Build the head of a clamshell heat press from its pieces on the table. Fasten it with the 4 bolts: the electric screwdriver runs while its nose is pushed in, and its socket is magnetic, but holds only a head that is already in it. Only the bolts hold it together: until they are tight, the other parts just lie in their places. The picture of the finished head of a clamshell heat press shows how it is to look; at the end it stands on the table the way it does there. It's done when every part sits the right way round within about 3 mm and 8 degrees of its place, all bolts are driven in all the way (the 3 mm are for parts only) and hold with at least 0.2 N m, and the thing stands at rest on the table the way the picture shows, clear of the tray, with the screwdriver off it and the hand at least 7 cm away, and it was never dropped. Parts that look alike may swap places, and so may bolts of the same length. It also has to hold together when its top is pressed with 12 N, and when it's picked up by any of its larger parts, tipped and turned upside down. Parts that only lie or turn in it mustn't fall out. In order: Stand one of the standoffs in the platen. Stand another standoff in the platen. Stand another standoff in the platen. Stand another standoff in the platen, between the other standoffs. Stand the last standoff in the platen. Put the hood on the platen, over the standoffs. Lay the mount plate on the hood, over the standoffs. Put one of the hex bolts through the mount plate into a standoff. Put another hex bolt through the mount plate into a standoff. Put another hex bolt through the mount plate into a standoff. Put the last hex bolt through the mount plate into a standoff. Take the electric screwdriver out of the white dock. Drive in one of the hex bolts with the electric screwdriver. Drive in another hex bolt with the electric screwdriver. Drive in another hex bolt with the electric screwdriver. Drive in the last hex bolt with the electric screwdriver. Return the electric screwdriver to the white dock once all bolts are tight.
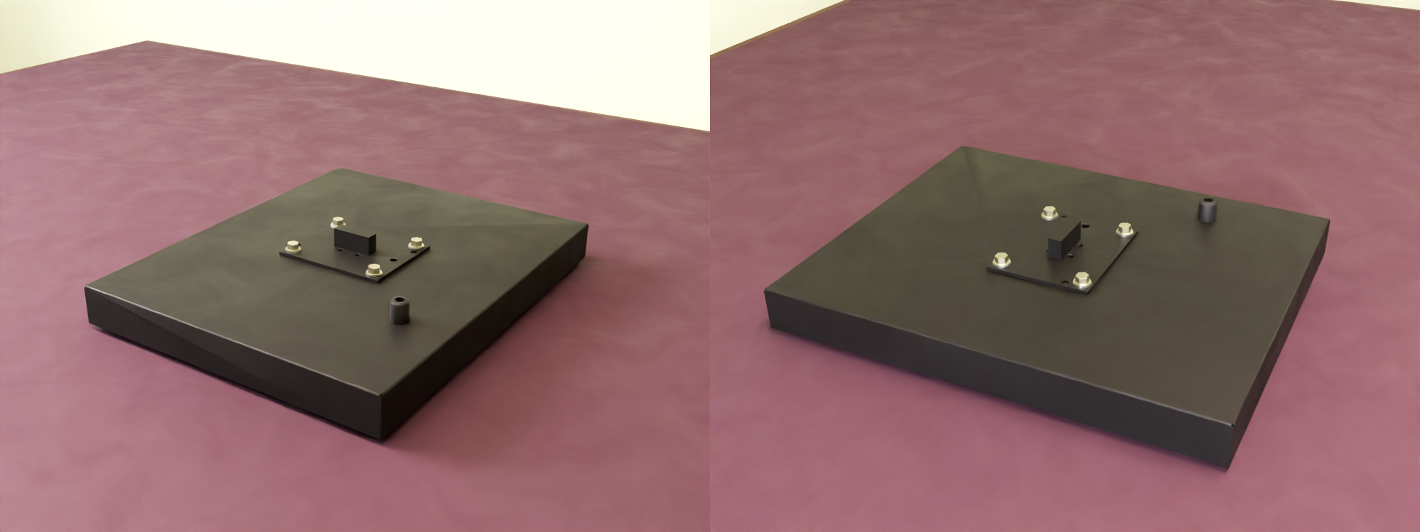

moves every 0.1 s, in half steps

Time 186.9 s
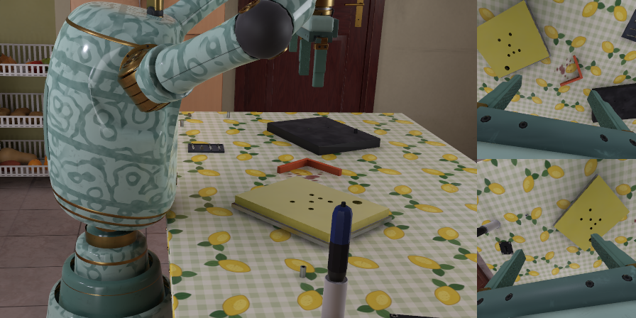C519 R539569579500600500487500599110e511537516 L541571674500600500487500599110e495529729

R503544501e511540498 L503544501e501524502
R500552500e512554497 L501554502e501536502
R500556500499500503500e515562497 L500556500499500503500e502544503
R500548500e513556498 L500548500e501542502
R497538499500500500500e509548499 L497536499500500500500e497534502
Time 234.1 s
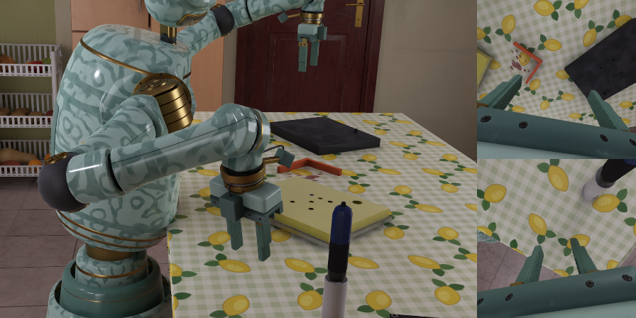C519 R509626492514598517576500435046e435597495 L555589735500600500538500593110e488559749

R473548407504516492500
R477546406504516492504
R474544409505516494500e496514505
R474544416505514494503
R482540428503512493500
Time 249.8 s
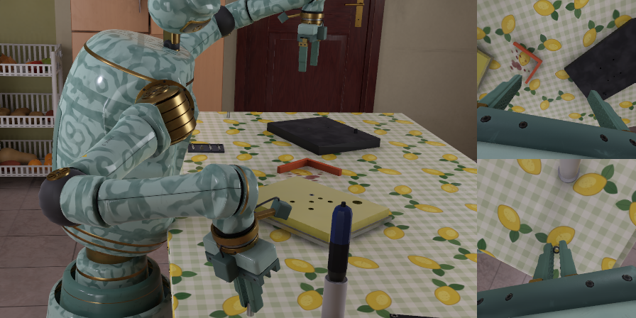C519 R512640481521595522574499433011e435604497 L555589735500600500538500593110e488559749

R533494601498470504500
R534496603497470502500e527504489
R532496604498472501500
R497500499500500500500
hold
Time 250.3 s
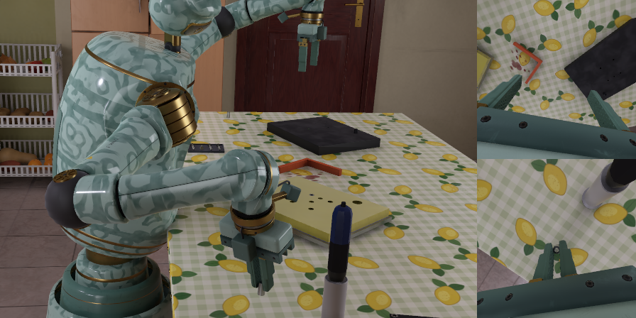C519 R516639494516596522582499443011e438604495 L555589735500600500538500593110e489560749

R501498502
hold
hold
hold
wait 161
B497504500
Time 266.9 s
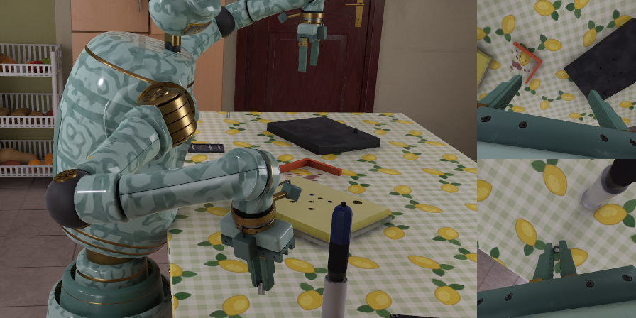C519 R516639494516596522582499443011e438604495 L555589735500600500538500593110e489560749

B490512500
B483521500
B478528500
B476531500
B477529500
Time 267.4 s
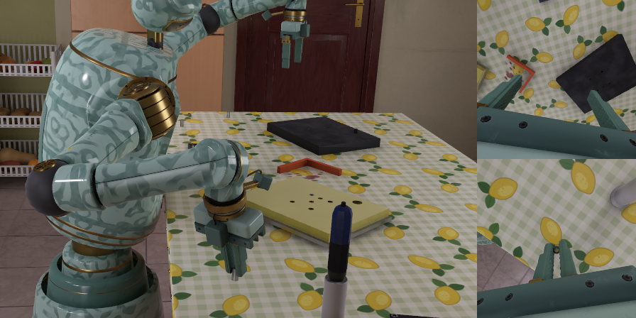C519 R503639507516596522582499443011e427604506 L542589747500600500538500593110e477560760

B481523500
B489514500
hold
hold
hold
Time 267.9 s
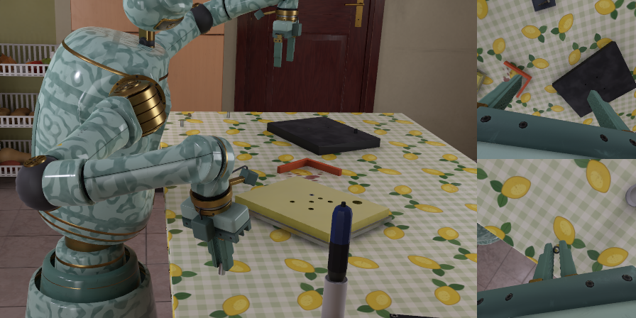C519 R499639511516596522582499443011e421604512 L538590751500600500538500593110e471560766

hold
hold
hold
hold
hold
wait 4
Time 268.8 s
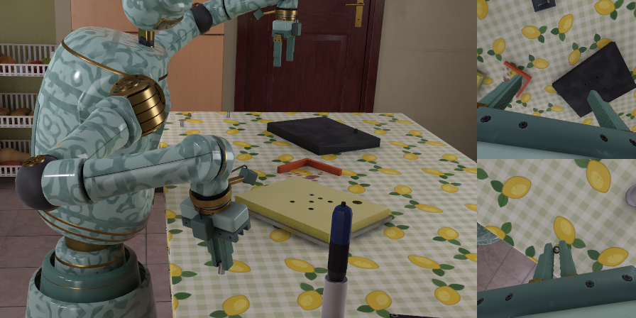C519 R499639511516596522582499443011e421604512 L538589751500600500538500593110e471560766

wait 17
R500498500
R500490500
R499480503
R505466514
R515456529502500499500
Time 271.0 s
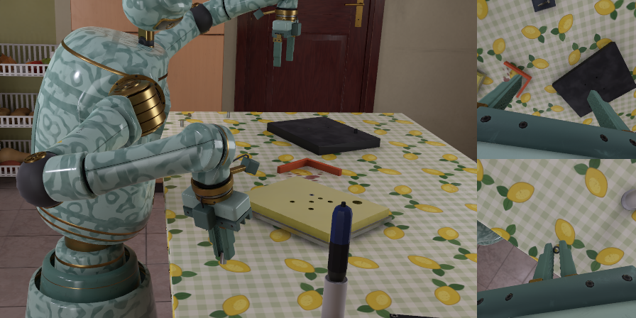C519 R500634513516596522582499443011e422602511 L538589751500600500538500593110e471560766

R532464553505500497500e532504490
R545478576507500495500
R551490586507500495500
R549498590508500494500e554516490
R550502594510500493500
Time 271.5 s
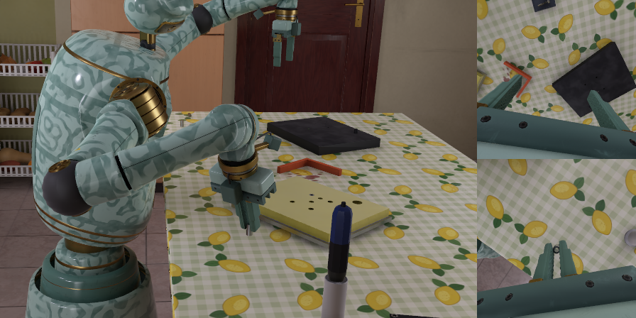C519 R512630534520594527582499443011e434605508 L538589751500600500538500593110e472561765

R551504596510500493500
R551506596508500494500
R550506594508500494500
R551504593508500494500
R551504593510500493500e570450496
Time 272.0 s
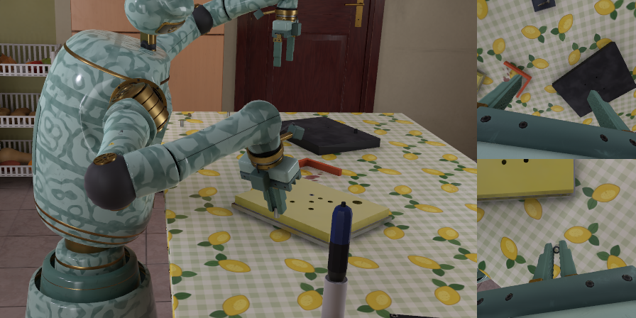C519 R527631560524591533582500443011e451600505 L538590751500600500538500593110e472561765

R551506593510500493500
R553508592510500493500e581438508
R556508593507500493500
R553508592508500494500e590440526
R551506593510500493500
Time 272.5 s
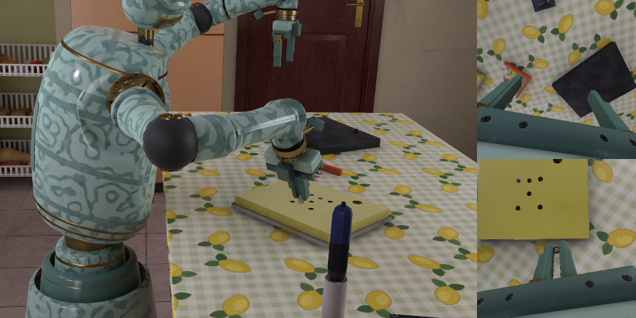C519 R541633586527588540583500444011e475583509 L538589751500600500538500593110e471560766

R550506592510500493500e590454543
R551508593507500493500
R553506592507500493500
R550510587508500494500
R543510577508500494500
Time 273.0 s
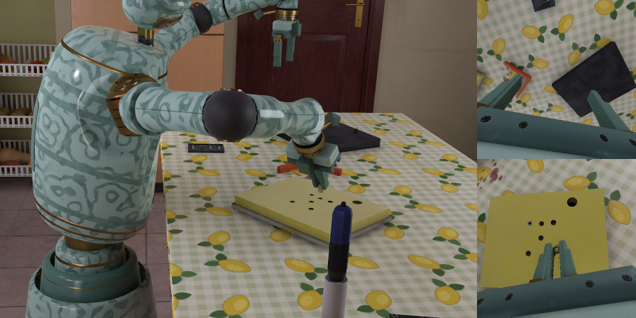C519 R555636610531584545583500444011e499574523 L538590752500600500538500593110e471560766

R537514565507500495500e553496549
R532516551504502495500
R525524536504502495500
R514532524
R505528511
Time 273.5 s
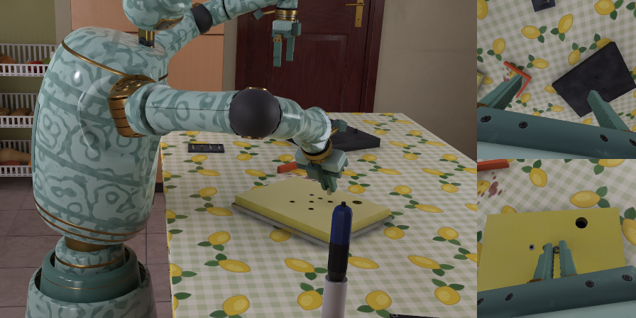C519 R561643621533581548582500443011e510576534 L538589752500600500538500593110e471560766

R502520503
R500510500
hold
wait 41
R500500500
R503504501
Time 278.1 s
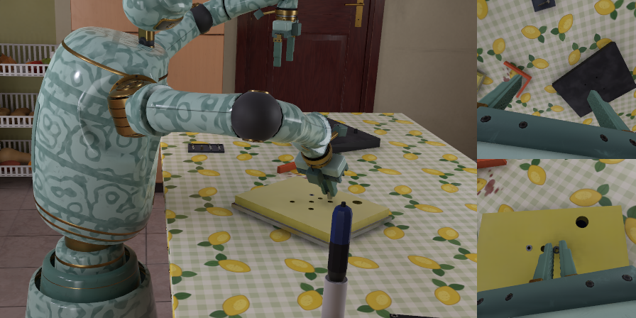C519 R562645621534581548582499443011e511577534 L538590752500600500538500593110e471560766

R504508502
R501508502
R500506500
R499506498
R499506498
